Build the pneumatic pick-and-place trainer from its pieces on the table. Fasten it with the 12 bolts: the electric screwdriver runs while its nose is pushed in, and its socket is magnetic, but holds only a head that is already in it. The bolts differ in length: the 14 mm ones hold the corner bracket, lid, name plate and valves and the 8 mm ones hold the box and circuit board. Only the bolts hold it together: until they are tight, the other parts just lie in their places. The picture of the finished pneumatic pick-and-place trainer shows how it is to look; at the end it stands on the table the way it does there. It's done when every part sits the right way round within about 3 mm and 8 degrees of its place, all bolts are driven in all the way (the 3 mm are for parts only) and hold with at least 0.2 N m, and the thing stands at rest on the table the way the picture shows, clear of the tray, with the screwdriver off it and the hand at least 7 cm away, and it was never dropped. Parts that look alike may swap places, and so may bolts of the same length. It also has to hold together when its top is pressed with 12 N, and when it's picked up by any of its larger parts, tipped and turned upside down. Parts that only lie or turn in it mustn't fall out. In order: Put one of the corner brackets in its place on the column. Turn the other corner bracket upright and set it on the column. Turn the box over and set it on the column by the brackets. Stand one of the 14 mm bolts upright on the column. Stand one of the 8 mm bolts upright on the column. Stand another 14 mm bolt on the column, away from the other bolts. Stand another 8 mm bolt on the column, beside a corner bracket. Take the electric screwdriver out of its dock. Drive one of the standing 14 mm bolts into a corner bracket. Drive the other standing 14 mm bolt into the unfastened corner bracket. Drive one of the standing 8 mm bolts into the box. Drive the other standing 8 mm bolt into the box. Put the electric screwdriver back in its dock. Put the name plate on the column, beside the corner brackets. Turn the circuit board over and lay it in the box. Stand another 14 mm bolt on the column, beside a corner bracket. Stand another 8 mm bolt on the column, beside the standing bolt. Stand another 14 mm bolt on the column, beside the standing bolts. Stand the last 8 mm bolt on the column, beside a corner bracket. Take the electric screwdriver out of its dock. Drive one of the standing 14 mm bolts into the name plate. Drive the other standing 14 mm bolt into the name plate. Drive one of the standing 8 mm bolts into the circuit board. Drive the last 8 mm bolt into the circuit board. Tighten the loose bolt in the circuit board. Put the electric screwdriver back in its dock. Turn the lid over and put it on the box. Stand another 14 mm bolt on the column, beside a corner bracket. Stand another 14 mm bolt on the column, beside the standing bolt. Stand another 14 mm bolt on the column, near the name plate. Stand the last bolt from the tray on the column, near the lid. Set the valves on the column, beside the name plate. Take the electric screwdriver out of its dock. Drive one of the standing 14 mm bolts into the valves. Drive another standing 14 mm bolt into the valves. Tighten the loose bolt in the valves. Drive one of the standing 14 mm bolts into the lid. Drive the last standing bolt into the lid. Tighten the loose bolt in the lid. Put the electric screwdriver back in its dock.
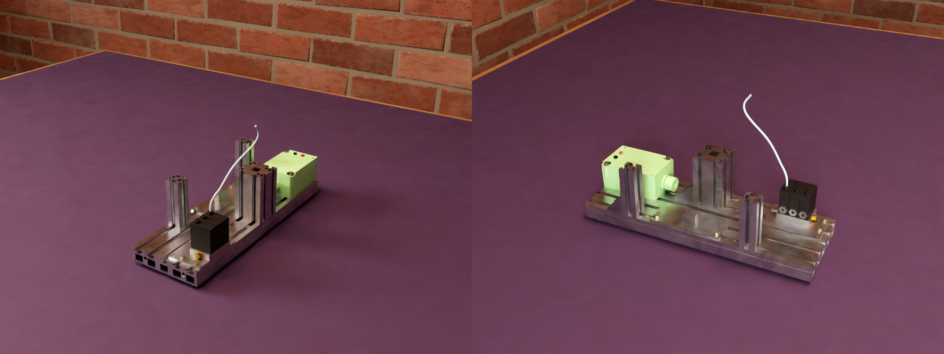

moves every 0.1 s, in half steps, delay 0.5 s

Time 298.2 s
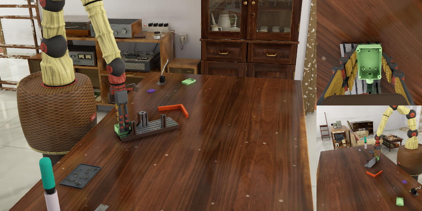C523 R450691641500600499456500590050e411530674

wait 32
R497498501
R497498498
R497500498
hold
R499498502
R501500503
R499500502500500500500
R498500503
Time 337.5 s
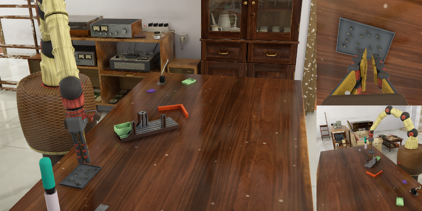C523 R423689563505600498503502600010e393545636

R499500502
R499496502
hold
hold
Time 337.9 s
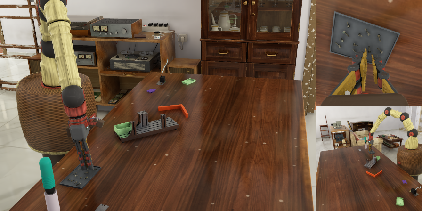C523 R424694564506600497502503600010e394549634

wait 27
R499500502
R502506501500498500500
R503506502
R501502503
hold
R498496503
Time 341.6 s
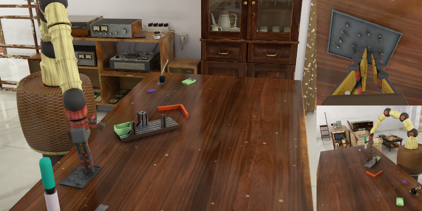C523 R424696564506600497501503600010e394550634

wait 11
R499500502
R498506503
R498508503
R498504503
R499502502
R498502503
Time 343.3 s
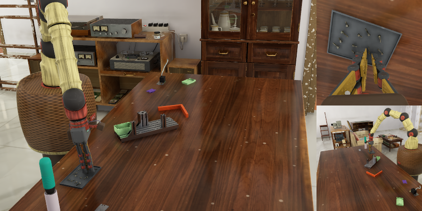C523 R424696564506600497501503600010e394550633

R499502502
R499502502
R499496502
hold
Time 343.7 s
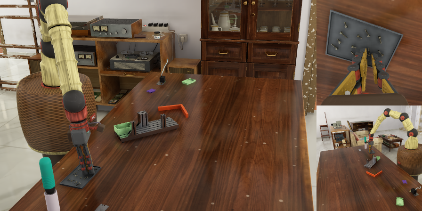C523 R424698564506600497501503600010e394551633

hold
hold
hold
hold
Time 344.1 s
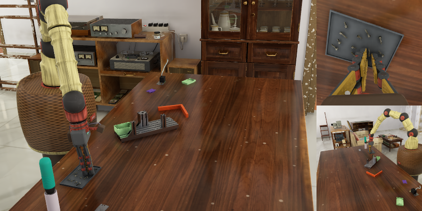C523 R424698564507600497501503600010e394551633

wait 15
R498498503
R498498503500500500497
hold
R498498503500500500504
hold
hold
R501496503500500500505
hold
hold
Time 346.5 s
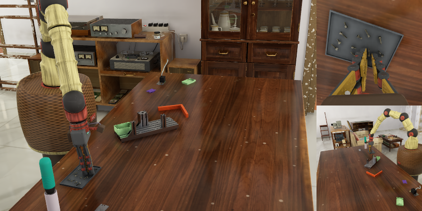C523 R424699564507600497501503600010e394551633

hold
hold
hold
hold
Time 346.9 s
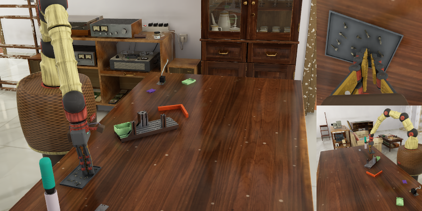C523 R424699564507600497501503600006e394551633

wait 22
R499494502
R499476502
R499456502
R500444500
R500446500
R499466502
hold
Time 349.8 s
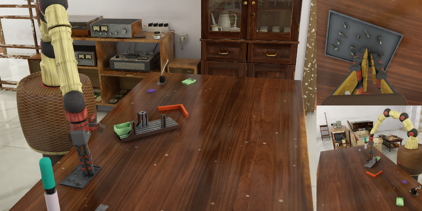C523 R424698564507600497501503600006e394550633

hold
hold
R499494502
hold
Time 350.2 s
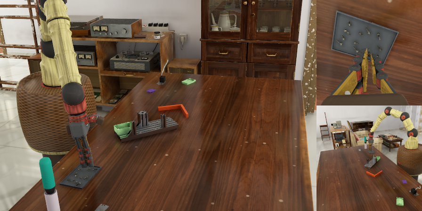C523 R424688564507600497501503600006e393545637

hold
B500498500
B500489500
B501475500
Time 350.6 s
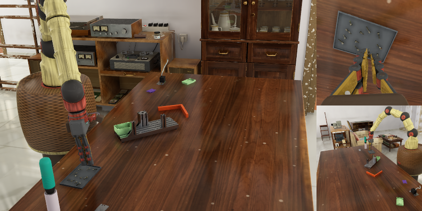C523 R424688564507600497501503600006e393545637

B501462500
B501455500
B501453500
B501458500
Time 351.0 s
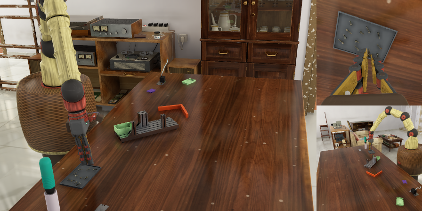C523 R424688563506600497501503600006e392545635

B501469500
B501484500
hold
hold
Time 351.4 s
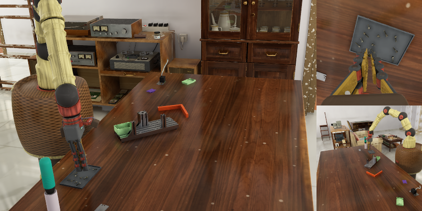C523 R420688548507600497501503600006e388545618

hold
hold
hold
hold
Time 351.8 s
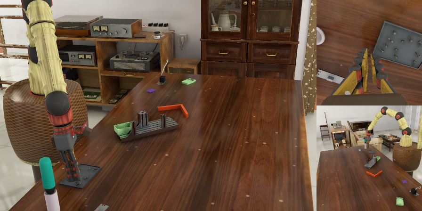C523 R418688538507600497501503600006e386544611

hold
hold
hold
hold
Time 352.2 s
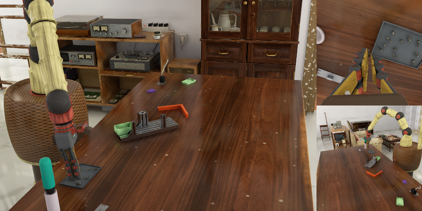C523 R418688538507600497501503600006e386545611

hold
hold
hold
hold
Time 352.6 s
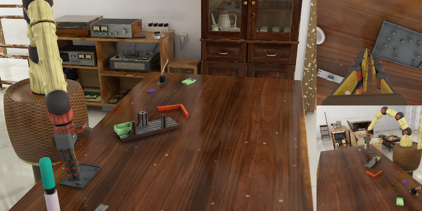C523 R418688538507600497501503600006e386545611

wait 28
R501496503500498500500
R511494505497486501500
R525492509496472499500
R543490514493456500500
R557488516493444500500
R566486517490434501500
R567484518490430501500
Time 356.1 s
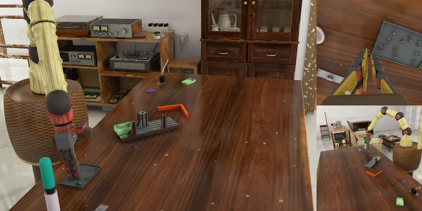C523 R419688538507600496495504600006e387545611

R566482524488430499500
R563480528487430501500
R561480531487430501500
R560480533486430503500
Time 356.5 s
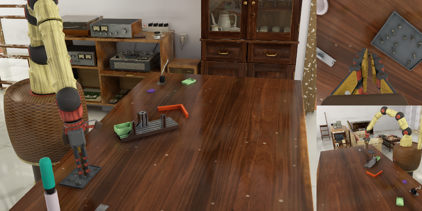C523 R430686541508600494461508592006e392544614

R562480534486430503500
R563480535485430504500
R561484535482430505500
R557484540481430504500
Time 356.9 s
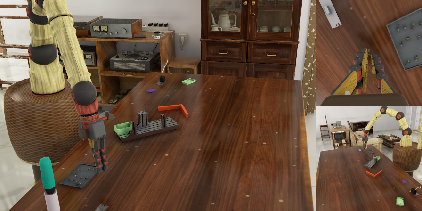C523 R444683546510599490421514560006e397542619

R553482543479432506500
R548482546478432507500
R548482551478434507500
R546482554477434509500
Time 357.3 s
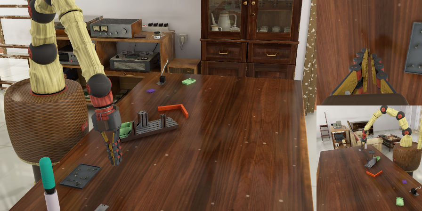C523 R458680553513598485402515513006e402540625

R545480556475434510500
R541484558473434511500
R538484559471436512500
R532484560470438513500
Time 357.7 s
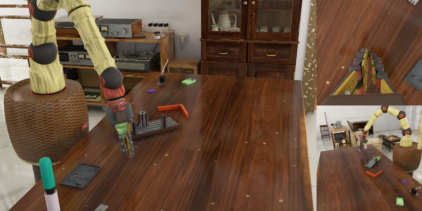C523 R469677563518596477407509463006e406537633

R527482564467440514500
R521482566466440516500
R517484569463440519500
R512486568461442520500
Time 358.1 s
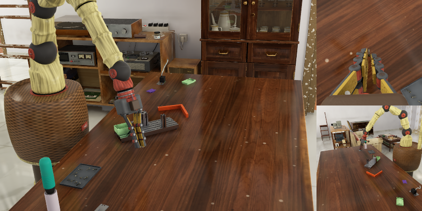C523 R478674576524591467439488422006e407534643

R506488567460444521500
R502490566458446523500
R497492565457448525500
R494494568455450525500
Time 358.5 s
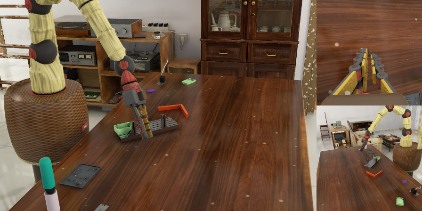C523 R482672588528586458473465410006e403535656

R489494564454452527500
R486496561452456528500e492510533
R483496558451458530500e517496525
R484494561450460532500
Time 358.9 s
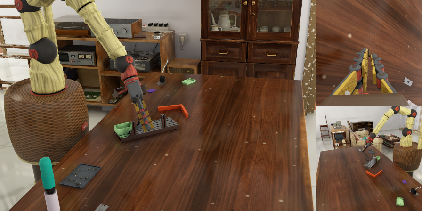C523 R482671602534577446515439423006e394542670

R479498561449464533500e527506528
R476498558448466535500
R472496556447468537500
R469498554446472538500
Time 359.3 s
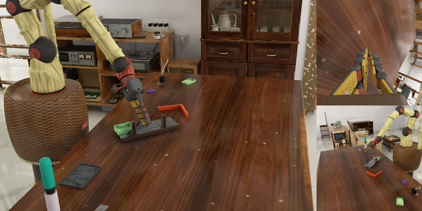C523 R479671616540562432553424462006e390544678

R466498552443476539500
R465500549443480539500e571534542
R462504550442484541500
R461504551442486541500
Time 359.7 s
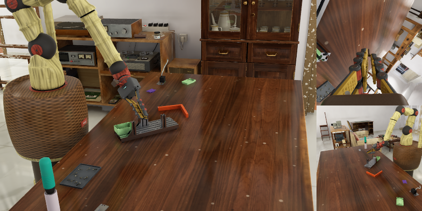C523 R474670627544547424574432500006e395545684

R452510550444490542500
R444510552450494536500
R436514556468498522500
R438516555486500510500
